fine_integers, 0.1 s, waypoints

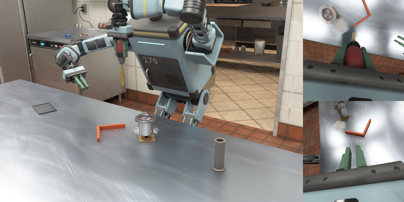R 464 -196 164, 13 84 -53, 98 -18 -5, 13. L 446 55 353, 0 -1 -100, 2 -100 1, 36. Base. Camera 1440 1010 630, -73 -59 -34, -62 79 -3
46443,-19556,16373,-17831,-14380,-9426,1273,44617,5477,35305,31322,366,-78,3565,0,0,0

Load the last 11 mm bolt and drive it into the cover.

47543,-26826,14044,-19604,-15298,-7711,1275,44492,8818,33790,31397,348,-139,2565,-5,-49,0
